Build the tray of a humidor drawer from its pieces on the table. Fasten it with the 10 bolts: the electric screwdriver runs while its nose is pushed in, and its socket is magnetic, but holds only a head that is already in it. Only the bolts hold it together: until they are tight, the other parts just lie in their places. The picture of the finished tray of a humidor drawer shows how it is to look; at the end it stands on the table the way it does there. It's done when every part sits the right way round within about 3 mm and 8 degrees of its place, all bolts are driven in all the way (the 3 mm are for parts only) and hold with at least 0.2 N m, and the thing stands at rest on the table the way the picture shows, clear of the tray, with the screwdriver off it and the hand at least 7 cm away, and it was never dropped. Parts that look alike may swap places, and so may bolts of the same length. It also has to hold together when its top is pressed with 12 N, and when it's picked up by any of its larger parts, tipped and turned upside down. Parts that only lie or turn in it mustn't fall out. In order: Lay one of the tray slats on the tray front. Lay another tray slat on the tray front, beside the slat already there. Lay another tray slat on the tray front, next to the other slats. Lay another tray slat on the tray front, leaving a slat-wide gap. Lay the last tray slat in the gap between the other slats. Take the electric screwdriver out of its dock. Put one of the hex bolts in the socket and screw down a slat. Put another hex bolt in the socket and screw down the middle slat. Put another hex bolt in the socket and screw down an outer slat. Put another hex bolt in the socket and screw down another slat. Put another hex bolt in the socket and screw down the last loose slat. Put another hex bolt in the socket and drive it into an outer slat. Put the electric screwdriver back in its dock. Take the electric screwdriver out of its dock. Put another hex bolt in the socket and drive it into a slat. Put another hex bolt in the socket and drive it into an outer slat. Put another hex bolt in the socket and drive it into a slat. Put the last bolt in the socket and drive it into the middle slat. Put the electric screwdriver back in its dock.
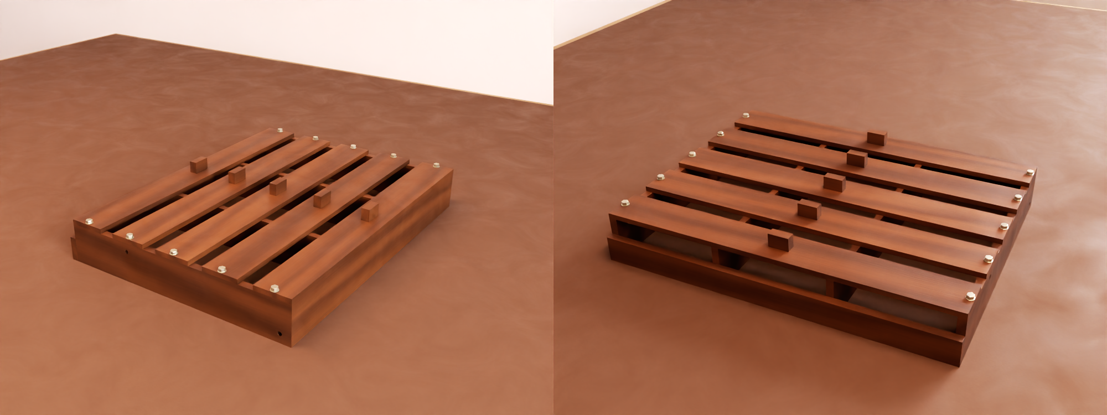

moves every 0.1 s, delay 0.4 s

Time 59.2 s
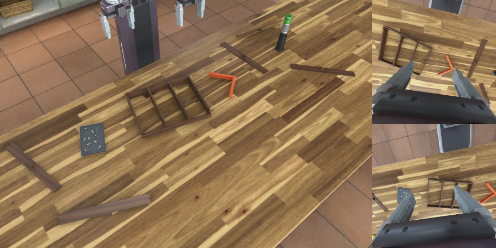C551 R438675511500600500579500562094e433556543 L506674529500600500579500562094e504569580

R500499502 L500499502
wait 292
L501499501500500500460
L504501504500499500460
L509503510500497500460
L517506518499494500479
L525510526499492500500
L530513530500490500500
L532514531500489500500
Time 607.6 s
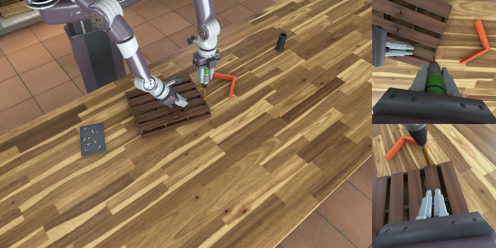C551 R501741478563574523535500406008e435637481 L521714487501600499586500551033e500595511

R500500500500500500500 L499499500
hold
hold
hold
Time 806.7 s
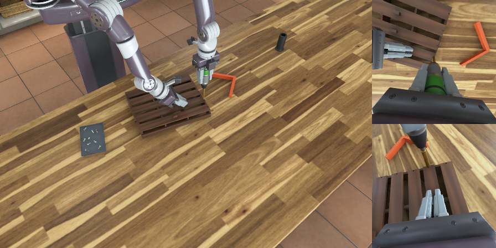C551 R500741478564574524535500406008e435637481 L520716488500600502586499551034e500596511

hold
hold
hold
hold
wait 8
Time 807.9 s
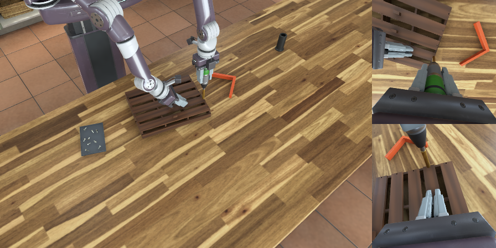C551 R500741478564574524535500406008e435637481 L520715488500600502586499551034e500596511

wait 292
L499499500
hold
L499497500
L499495500
L500492500
L500489501
L500485501
L499481501
R498502501 L500478500
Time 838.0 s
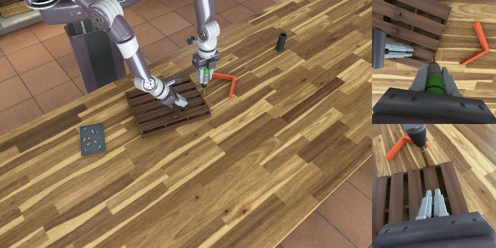C551 R500741478563574524535500406008e435637481 L520715488500600502586500551034e500596511

R498500502 L500478501
R498494502 L500482501
R497486501499500501500 L499489500
R492484498498497502500 L495494499499500500500
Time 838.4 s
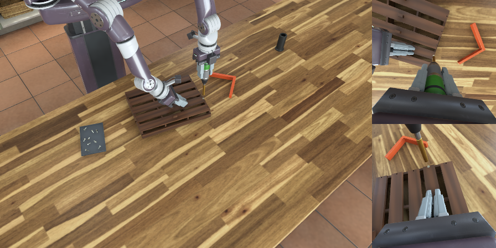C551 R500741478564574524535500406008e435637481 L520708488500600501586500551034e499591512

R483488496495492503500 L491496498498500502500
R472493493493487505500 L483497496497500504500
R463498490491483507500 L474497495495501507500
R458501487491481508500 L468496494493501509500
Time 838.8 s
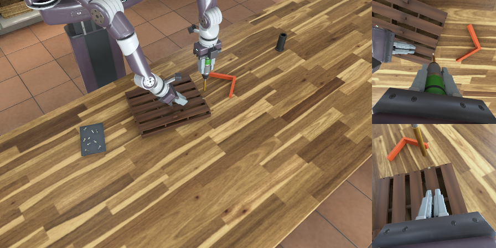C551 R500737478562575523535499406008e436634481 L521702488499600501586500551034e497585514

R457501487491479508500 L465497494492501510500
R457501488492478508500 L464496494492501510500
R457502488493478509500 L464496495492501510500
R456501487494478508500 L464497496492501510500
